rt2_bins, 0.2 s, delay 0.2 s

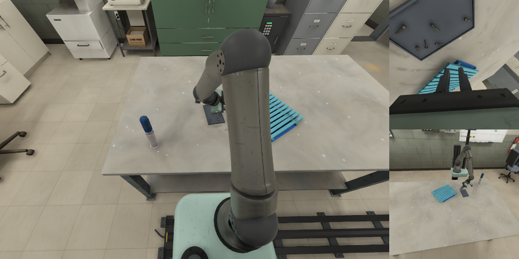R 573 -35 73, 29 -64 -71, 91 -5 41, 18. Base. Camera 5 149 674, 57 -1 -82, -2 -100 0

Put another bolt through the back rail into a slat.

0 128 149 121 110 155 163 213 128 128 128
